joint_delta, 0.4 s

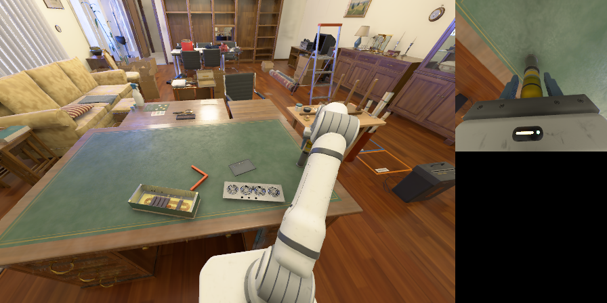R joints 36 49 63 0 67 -9, 614 -404 142, 1 1 -100, 47 88 1, 54. Torso joints 430. Base. Camera 7 140 709, 74 -9 -66, -12 -99 0

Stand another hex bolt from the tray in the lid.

R500482474500544500500 B500500500
